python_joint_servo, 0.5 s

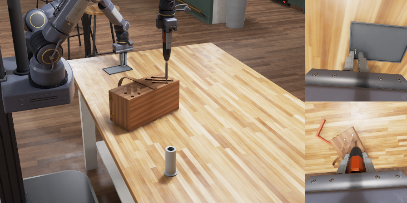R joints -9 36 -7 71 -16 75 7, 560 -228 1091, 0 0 -100, 0 -100 0, 32. L joints 8 68 -37 67 23 43 63, 544 418 782, 1 1 -100, -98 -18 -1, 11. Torso joints 580. Base. Camera -83 -1859 1673, 30 85 -44, 94 -34 -1
right.servo_j([-0.152, 0.634, -0.126, 1.232, -0.284, 1.306, 0.131])
right.gripper.move(0.032)
left.servo_j([0.144, 1.188, -0.640, 1.177, 0.393, 0.749, 1.106])
left.gripper.move(0.011)
torso.move(0.580)
base.move(0.000, 0.000, 0.000)

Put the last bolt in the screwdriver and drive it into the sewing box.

right.servo_j([-0.152, 0.634, -0.126, 1.230, -0.284, 1.307, 0.131])
right.gripper.move(0.001)
left.servo_j([0.149, 1.199, -0.636, 1.175, 0.396, 0.738, 1.105])
